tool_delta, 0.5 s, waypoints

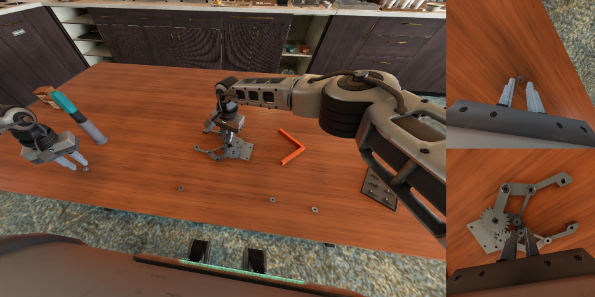R 14 443 395, 0 100 -1, -88 0 48, 16. L -510 447 278, 0 100 0, -85 0 -53, 24. Base. Head 8 52. Camera 1245, 0 79 61, 100 0 0

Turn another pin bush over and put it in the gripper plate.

R499500509500500500484 B500500500 E500500
